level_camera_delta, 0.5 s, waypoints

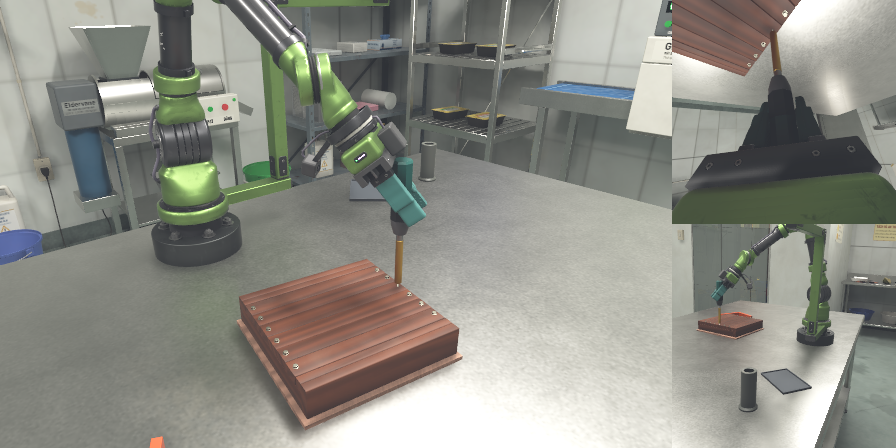R 103 255 614, 61 78 -12, 20 0 98, 33. Camera 432, -1 41 91, 100 2 0

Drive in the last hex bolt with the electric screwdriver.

R500504500500500500468
